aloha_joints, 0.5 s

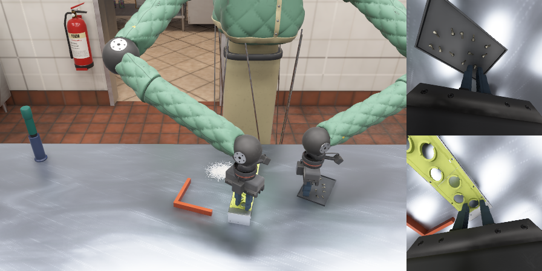R joints 65 32 -94 87 -111 71 -84, 787 -111 57, 0 1 -100, 61 79 1, 25. L joints 58 37 -93 98 60 -73 -32, 681 115 15, 0 0 -100, 99 -15 0, 10. Torso joints 849. Base. Camera 1617 -223 877, -83 -1 -56, -1 100 0
[1.009, 0.640, -1.618, 1.713, 1.048, -1.270, -0.560, 0.10, 1.143, 0.561, -1.642, 1.518, -1.930, 1.245, -1.463, 0.23, 0.849, 0.000, 0.000, 0.000]

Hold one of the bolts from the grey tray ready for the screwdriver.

[1.007, 0.639, -1.618, 1.713, 1.048, -1.269, -0.560, 0.00, 1.143, 0.560, -1.642, 1.516, -1.929, 1.246, -1.464, 0.36, 0.848, 0.000, 0.000, 0.000]
